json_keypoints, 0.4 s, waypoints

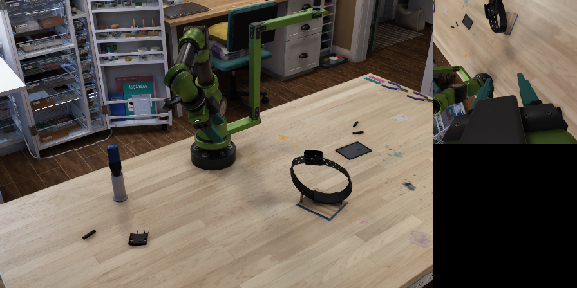R 304 -179 1081, -1 53 -85, 73 -57 -37, 54. Camera 1307 -844 1757, -72 47 -52, 56 83 -3
{"arm": {"points": [306.0, -243.2, 1182.0, 277.5, -157.9, 1094.4, 331.4, -200.4, 1066.7]}}

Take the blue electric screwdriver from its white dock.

{"arm": {"points": [199.5, -317.1, 1179.1, 185.7, -250.0, 1073.8, 222.2, -311.8, 1055.7]}}
